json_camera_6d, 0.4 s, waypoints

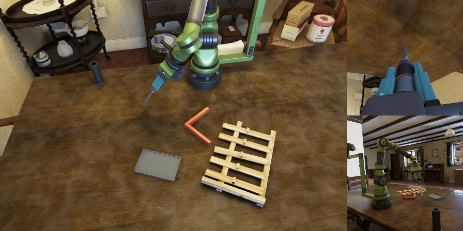R -49 -118 842, -42 40 81, -56 59 -58, 29. Camera 1508, -4 -67 -74
{"arm": {"position": [-0.049, -0.118, 0.842], "rotation": [0.716, 0.698, 0.024, -0.557, 0.592, -0.582], "gripper": 0.029}}

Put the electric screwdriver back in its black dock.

{"arm": {"position": [-0.139, -0.172, 0.863], "rotation": [0.484, 0.831, -0.273, -0.842, 0.358, -0.403], "gripper": 0.000}}
